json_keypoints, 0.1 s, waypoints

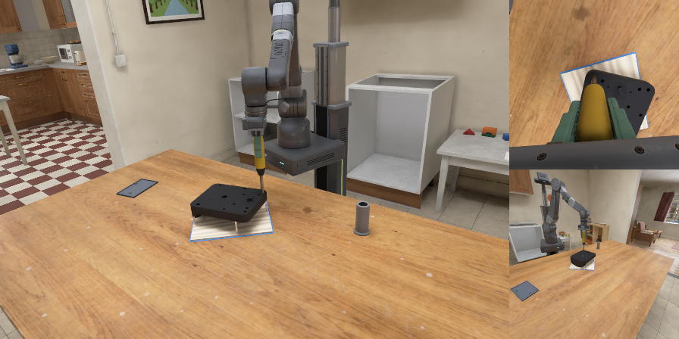R 417 294 228, 1 0 -100, 62 78 0, 33. Base. Camera 958 1207 630, -45 -80 -40, -85 52 -8
{"arm": {"points": [416.3, 293.9, 348.3, 400.5, 272.7, 228.3, 433.7, 314.6, 228.4]}, "base": [0.0, 0.0, 0.000]}

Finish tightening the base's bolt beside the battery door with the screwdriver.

{"arm": {"points": [416.3, 292.9, 344.2, 403.5, 276.4, 224.0, 430.4, 310.6, 224.3]}, "base": [0.1, -0.2, 0.000]}
